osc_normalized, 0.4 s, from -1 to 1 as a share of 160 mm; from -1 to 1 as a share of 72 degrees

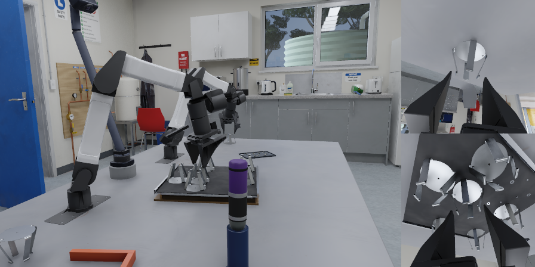R 338 -63 92, 14 20 -97, -81 59 0, 57. L 245 691 66, -24 48 -85, -90 -43 1, 60. Camera 672 -941 344, -34 93 -16, 94 34 -3

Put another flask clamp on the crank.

[0.073, -0.201, 0.160, 0.006, -0.007, -0.076, -0.51, 0.008, 0.008, -0.043, 0.004, -0.004, 0.000, 0.12]
